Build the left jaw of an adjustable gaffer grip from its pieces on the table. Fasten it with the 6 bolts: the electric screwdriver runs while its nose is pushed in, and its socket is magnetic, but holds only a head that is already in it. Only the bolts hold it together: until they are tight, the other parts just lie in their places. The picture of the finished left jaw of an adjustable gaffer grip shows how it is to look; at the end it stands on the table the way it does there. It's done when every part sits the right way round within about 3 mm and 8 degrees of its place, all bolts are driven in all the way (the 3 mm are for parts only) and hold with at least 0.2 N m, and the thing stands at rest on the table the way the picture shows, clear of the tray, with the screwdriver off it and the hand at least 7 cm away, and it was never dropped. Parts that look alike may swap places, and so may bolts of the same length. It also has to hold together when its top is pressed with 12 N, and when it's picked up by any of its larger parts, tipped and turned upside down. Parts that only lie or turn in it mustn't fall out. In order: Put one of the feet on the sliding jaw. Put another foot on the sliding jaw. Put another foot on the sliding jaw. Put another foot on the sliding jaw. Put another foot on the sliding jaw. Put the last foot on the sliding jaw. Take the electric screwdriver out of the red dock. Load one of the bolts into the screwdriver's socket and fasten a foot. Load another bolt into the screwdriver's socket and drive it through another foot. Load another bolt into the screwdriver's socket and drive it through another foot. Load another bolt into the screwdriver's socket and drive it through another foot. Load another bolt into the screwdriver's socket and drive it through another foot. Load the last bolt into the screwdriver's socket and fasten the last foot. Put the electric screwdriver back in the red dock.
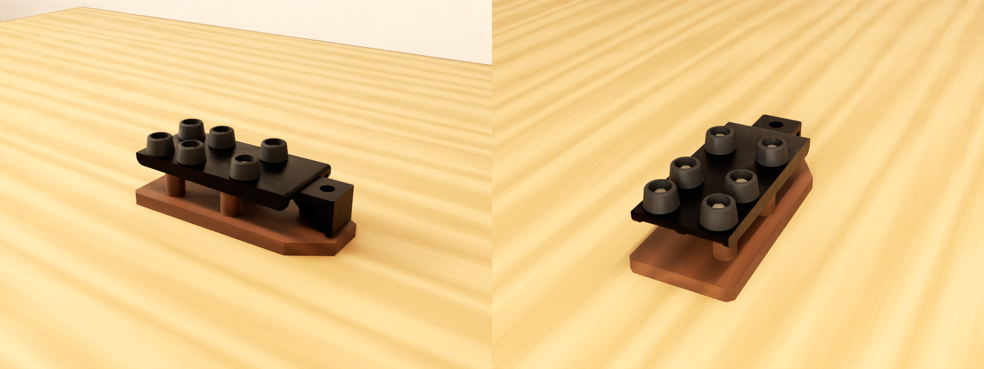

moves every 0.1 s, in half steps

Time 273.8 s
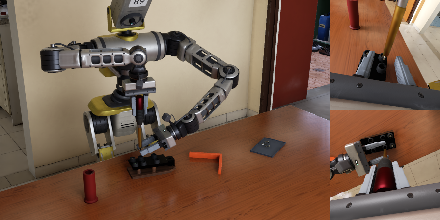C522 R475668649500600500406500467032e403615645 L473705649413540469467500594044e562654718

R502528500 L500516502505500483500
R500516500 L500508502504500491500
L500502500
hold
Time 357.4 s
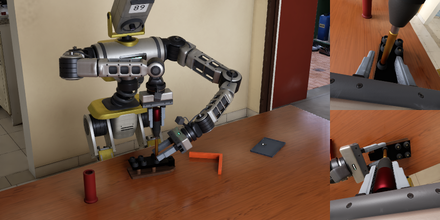C522 R490676644500600500406500467032e418621645 L489707644417547471467500594044e565662723

R502506502
R500504502
R500504500
R500502500
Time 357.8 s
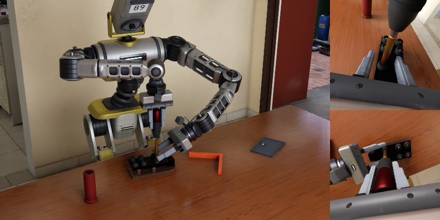C522 R490678644500600500406500467032e418622645 L489707644417547471467500594044e565662723

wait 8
R500502500
R500504500
R500508500
R500512500
R500514500
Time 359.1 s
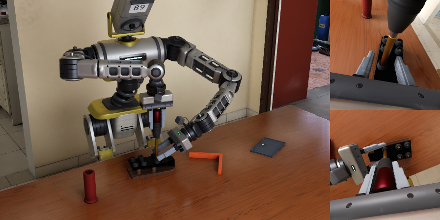C522 R490678644500600500406500467032e418622645 L489707644417547471467500594044e565661723

hold
hold
hold
R500510500
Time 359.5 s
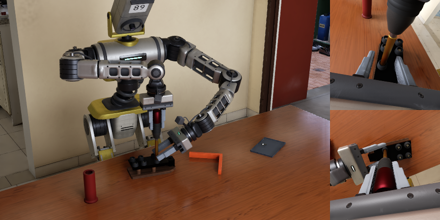C522 R490678644500600500406500467032e418622645 L489707644417547471467500594044e565662723

hold
hold
R500510500
hold
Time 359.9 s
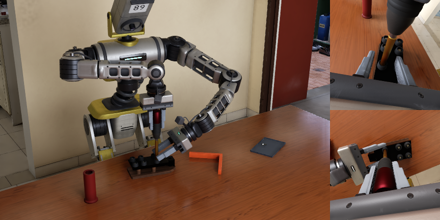C522 R490679644500600500406500467032e418622645 L489707644417547471467500594044e565662723

R500512500
hold
hold
hold
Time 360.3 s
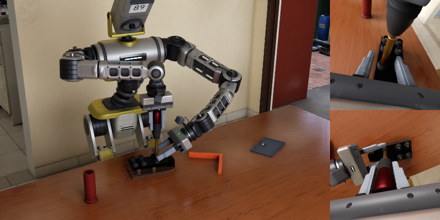C522 R490679644500600500406500467032e418623645 L489707644417547471467500594044e565662723

R500510500
hold
R500512500
hold
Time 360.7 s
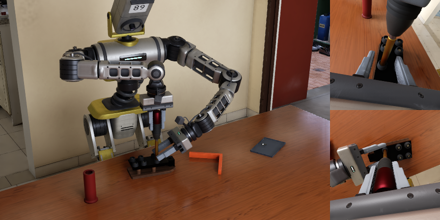C522 R490679644500600500406500467032e418623645 L489707644417547471467500594044e565662723

R500512500
hold
hold
L500502500500500500471
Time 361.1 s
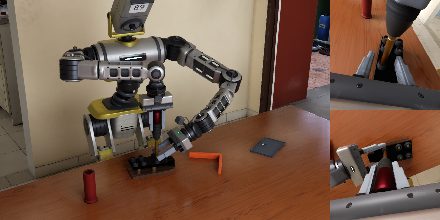C522 R490679644500600500406500467032e418623645 L489707644417547471467500594044e565662723

R500512500 L502500498
L502500498
L502502498
R498512500 L502504500
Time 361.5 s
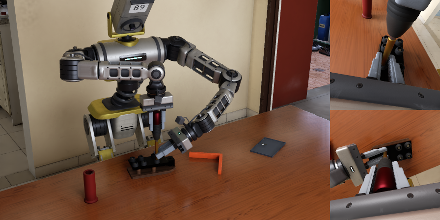C522 R490680644500600500406500467032e418623645 L489707644417547471467500594015e565662723

L500506500
L500508500
L500508500
R500510500 L500506500
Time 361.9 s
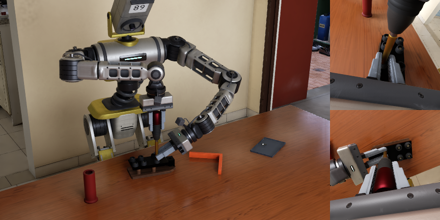C522 R490680644500600500406500467032e418623645 L489708644417547471467500594015e564662723

hold
hold
hold
hold
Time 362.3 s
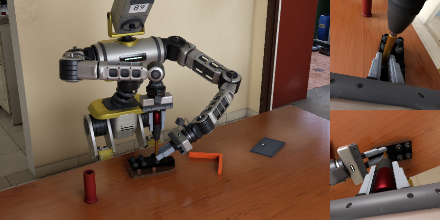C522 R490680644500600500406500467032e418623645 L489708644417547471467500594015e564663723

hold
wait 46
R500502500
R500494500
R500484500
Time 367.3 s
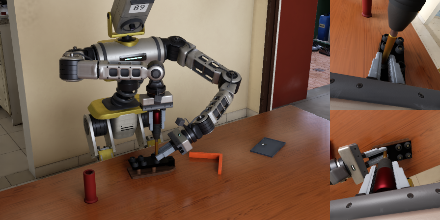C522 R490679644500600500406500467032e418623645 L489708644417547471467500594015e564663723

R500476498
R500460498
R502454500 L502502500
R500436498 L508492502
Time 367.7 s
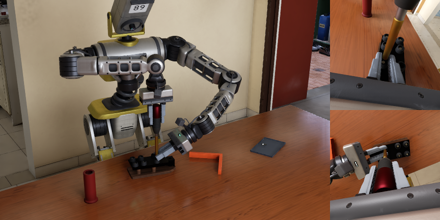C522 R490672644500600500406500467032e418620646 L489708644417547471467500594015e564663723

R498416498 L515482505
R498420500 L529474510
R500442502 L540474516
R500470502 L548476517
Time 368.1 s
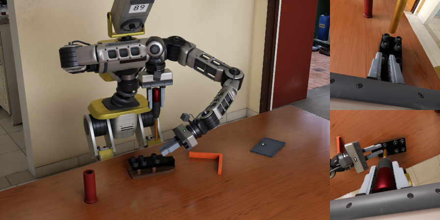C522 R490657644500600500406500467032e419613648 L495704646417547471467500594015e568660727

L552478518500500498496
R500498500 L559484524502502492500
L567492531503502484500
R495498513 L578502540505502476500
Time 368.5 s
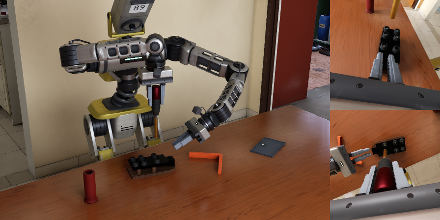C522 R490655644500600500406500467032e419612648 L508700651420552472468501595011e574655734

R490498529 L585508545505502473500
R488500539 L590508550505504473500e524460543
R486502542e487490502 L596508551507504473500
R487502536 L596506551507504473500
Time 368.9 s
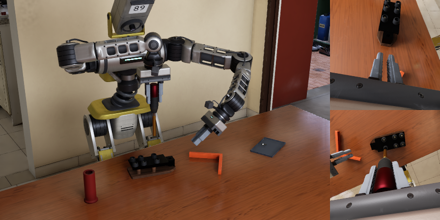C522 R488656651500600500406500467032e416611648 L528702662432569476470504595011e579647744

R491500525 L596506551508504471500
R495500513 L594508551508506471500
L594504549508506471500
L594504551508504471500
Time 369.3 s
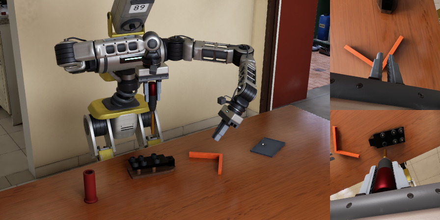C522 R486656655500600500406500467032e415610648 L548703673447583482474505597011e581642753

L592504550508504469500
L592506550508506469500
L592510550508506469500
L592514550508504471500e501488527
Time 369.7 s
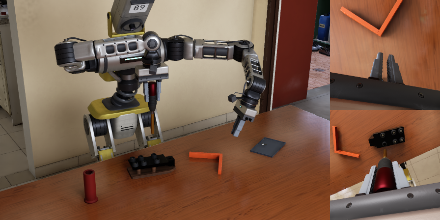C522 R486656654500600500406500467032e415610648 L569704684467594488479505598011e582639761

L592518550507504473500
L592522550509506473500
R500500500 L592526548509506473500
L587522543509506473500
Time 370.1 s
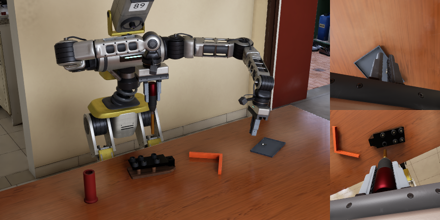C522 R486656655500600500406500467032e415610648 L589709694486599495484503599011e582638766

L578524541509504473500
L559530532506502481500
L539536520504502489500
L521534508
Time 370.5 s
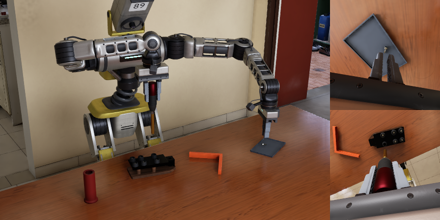C522 R486656655500600500406500467032e415610648 L602715702500600500486500599011e582639768

L504526501
L498514500
hold
L500502500
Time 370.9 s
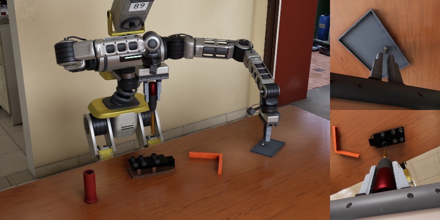C522 R486656655500600500406500467032e415610648 L603719702501600500486500599011e582640767

hold
hold
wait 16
L500504500
L500512500500502500500
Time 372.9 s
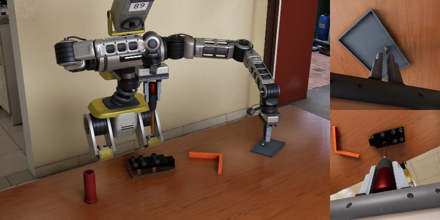C522 R486656655500600500406500467032e415610648 L603719702500600500486500599011e582641766

L500520500500504500500
L500522500500504500500
L500518500
L500516500
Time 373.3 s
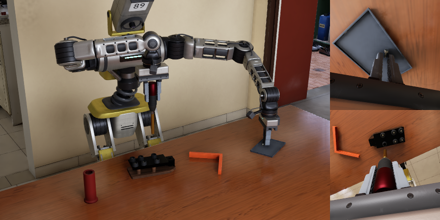C522 R486656655500600500406500467032e415610648 L603723702500600501488499599011e582642765

L500512500
hold
L500504500500500500489
hold
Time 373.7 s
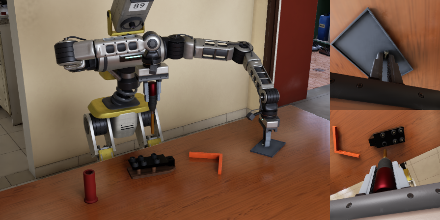C522 R486656655500600500406500467032e415610648 L603724701500600500489500599003e582642765

hold
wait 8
L500498502500500500509
L500484500
L496466497
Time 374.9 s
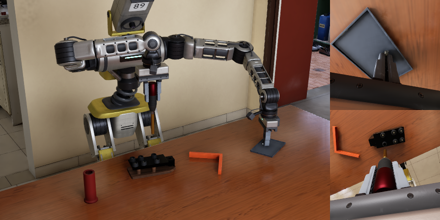C522 R487656655500600500406500467032e415610648 L603723702500600500489500599003e582642766

L489452496
L475448491499500506500
L455448481494496519509
L432450471490494531500
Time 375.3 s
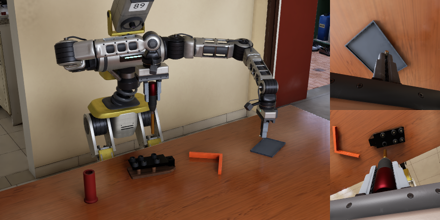C522 R486656655500600500406500467032e415610648 L597713699494600498487501599003e582639768

L419450468487494536500
L411452466489496537509
L407458464489496537500
L406464459488494539500e500498490
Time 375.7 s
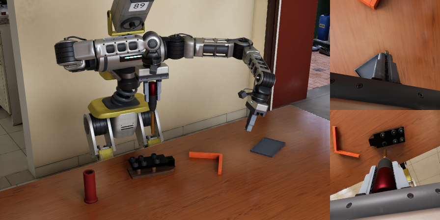C522 R486656655500600500406500467032e415610648 L579702692469594489483506598003e582639768

L404470459488494540500
L400474458490494539500
L400482458490496539500
L402486457490496541500
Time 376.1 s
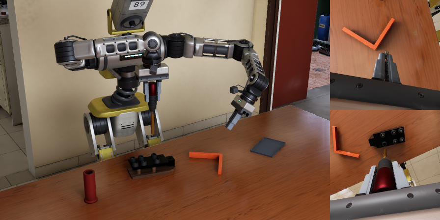C522 R486656655500600500406500467032e415609648 L557697683444580481477507597003e582641764

L404490457490496541500e499518473
L404492457490496539500
L404492459490494541500
L404494461490496541500
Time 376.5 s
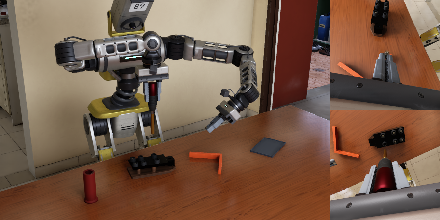C522 R486656654500600500406500467032e415610648 L536695674423558474472506596003e581646758

L404496461491496537500
L404498461491496535500
L404502461493498537500e480550457
L408504462493498537500
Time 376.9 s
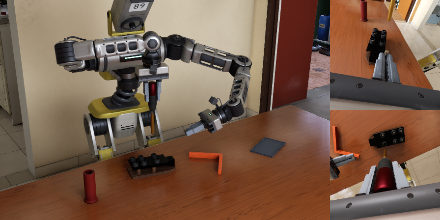C522 R486656655500600500406500467032e415610648 L515694665411533469469503595003e578656750

L415506463493498537500
L425504467492498531500
L432506471495498517500
L437506476499500506500
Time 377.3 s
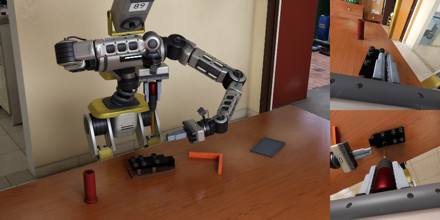C522 R487656655500600500406500467032e415610648 L498696658406511467467500594003e571668741

L445508479
L454508483e483506472
L465504489
L479500494
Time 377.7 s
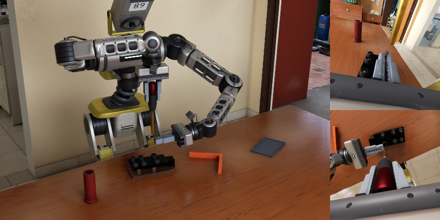C522 R487656655500600500406500467032e415609648 L487697654406511468468500595003e567670735

hold
L498500500
hold
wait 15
R500502498
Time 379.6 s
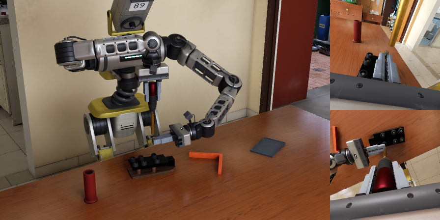C522 R487656655500600500406500467032e415609648 L486697654406511468468500595003e566671735

R503506496
R503510494
R503510494
R503508496
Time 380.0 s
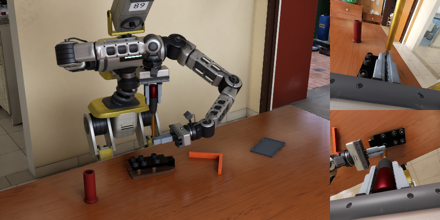C522 R487658653500600500406500467032e415611647 L486697654406511468468500595003e566671735

R500506500
R500506500
R500506500
R500506500
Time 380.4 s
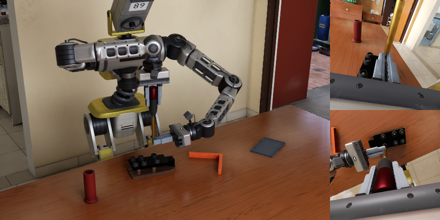C522 R487660653500600501406500467032e416611647 L486697654406511468467500595003e566671735

R500506500 L500498500
R500508500
R500508500
R500510500
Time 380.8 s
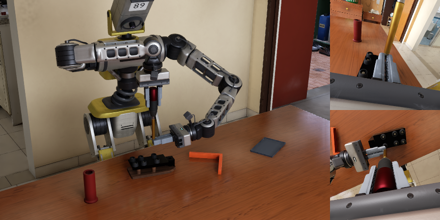C522 R487661653500600500406500467032e416612647 L486698654406512468467500595004e566671735

R500512500
hold
R500508498
hold
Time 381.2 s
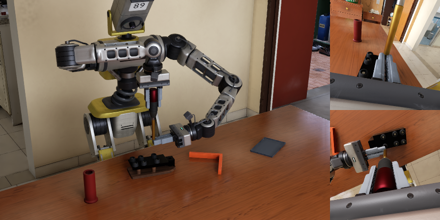C522 R487662653500600501406500467032e416612647 L486698654406512468468500595004e567670735

R498504500 L498496500500500502509
R500500500
R500494500
hold
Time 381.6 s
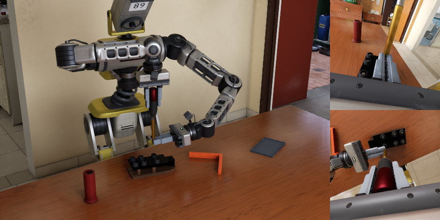C522 R487661653500600500406500467032e416612647 L486697654406511468468500595004e566671735

hold
hold
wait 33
L500498500498500500540
hold
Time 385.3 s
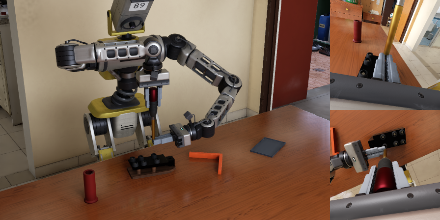C522 R487661653500600500406500467032e416612647 L486697654406511468467500595008e566671735

hold
R500498500
L500506500503498496500
L500512500504498489500
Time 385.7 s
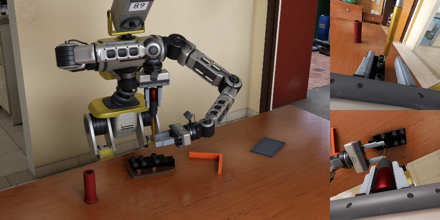C522 R487661653500600500406500467032e415612647 L486697654406512467467500594043e567670735

R500506500 L498520502508500479500
R500520500 L498530502512502470500
R500534500 L500536500513500466500
R502542500 L500532500510500467500
